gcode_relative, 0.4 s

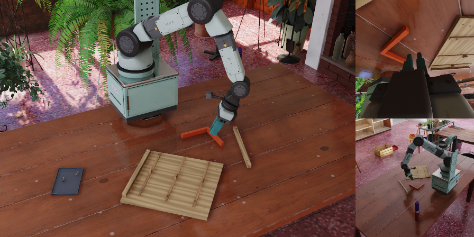R 349 152 83, -21 -34 -92, 85 -53 1, 14. Camera 1553 -698 1068, -73 42 -54, 48 88 2

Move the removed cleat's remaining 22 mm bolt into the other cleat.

G91 G1 X-11.1 Y88.2 Z-13.3 A-0.3 B0.0 C4.2 S18.5
